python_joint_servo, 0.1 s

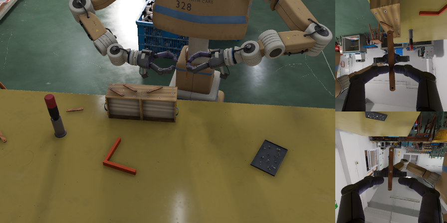R joints 69 43 -93 98 2 36 -23, 401 -22 1041, -1 100 0, -100 -1 0, 29, tips 0 -23 130, 0 22 131. L joints 71 41 -69 104 -39 20 -24, 401 15 1054, 0 -94 -35, 100 0 0, 7, tips 0 12 130, 0 -11 130. Torso joints 500. Base. Camera 1387 184 1781, -69 -17 -70, -25 97 1
right.servo_j([1.197, 0.757, -1.621, 1.710, 0.039, 0.622, -0.408])
right.gripper.move(0.029)
right.move_thumb(0.000, -0.023, 0.130)
right.move_index(0.000, 0.022, 0.131)
left.servo_j([1.239, 0.708, -1.205, 1.821, -0.679, 0.355, -0.413])
left.gripper.move(0.007)
left.move_thumb(0.000, 0.012, 0.130)
left.move_index(0.000, -0.011, 0.130)
torso.move(0.500)
base.move(0.000, 0.000, 0.000)

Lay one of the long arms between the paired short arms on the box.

right.servo_j([1.194, 0.734, -1.618, 1.707, 0.038, 0.599, -0.411])
right.gripper.move(0.028)
left.servo_j([1.218, 0.683, -1.194, 1.811, -0.651, 0.353, -0.407])
left.gripper.move(0.000)
left.move_thumb(0.000, 0.007, 0.127)
left.move_index(0.000, -0.003, 0.126)
